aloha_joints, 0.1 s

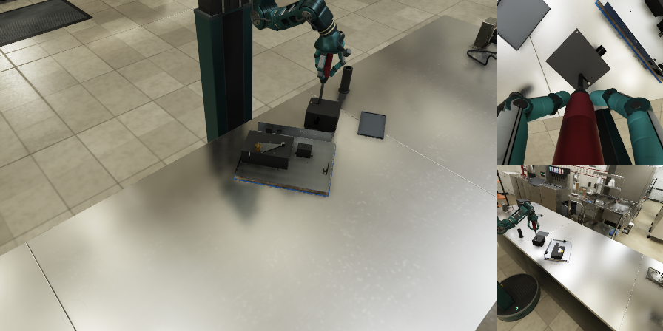R joints 6 3 118 31 -94 136, 420 19 207, -1 0 -100, -68 -73 1, 28, tips 0 -23 151, 20 11 152, -19 11 151. Torso joints 799. Base. Camera 1154 -1002 932, -54 48 -69, 67 74 0
[0.108, 0.053, 2.056, 0.538, -1.641, 2.381, 0.19, 0.000, -0.023, 0.151, 0.020, 0.011, 0.152, -0.019, 0.011, 0.151, 0.799, 0.000, 0.000, 0.000]

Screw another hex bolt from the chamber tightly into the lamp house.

[0.109, 0.046, 2.045, 0.542, -1.620, 2.370, 0.09, -0.001, 0.003, 0.137, 0.000, -0.013, 0.135, 0.005, -0.015, 0.131, 0.799, 0.000, 0.000, 0.000]
